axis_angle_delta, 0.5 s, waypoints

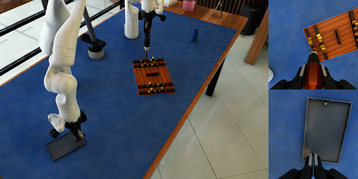R 369 -554 805, 0 0 -100, -96 26 0, 2. L 315 112 965, 0 1 -100, 34 -94 -1, 30. Camera 875 -877 1617, -40 60 -70, 83 55 0

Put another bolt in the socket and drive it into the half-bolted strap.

right position: 0.8 2.6 2.4; rotation: 0.19 -0.09 0.98 18.1; gripper: 0.0
left position: 0.0 0.0 -0.7; rotation: 0.69 0.50 0.52 0.2; gripper: 0.0
